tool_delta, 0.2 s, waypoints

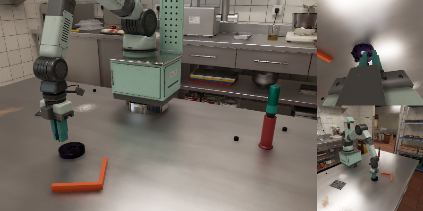R -316 421 808, 1 100 0, -86 0 52, 15. Camera 480, 0 36 93, 100 0 0

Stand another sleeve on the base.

R501502503500500500485
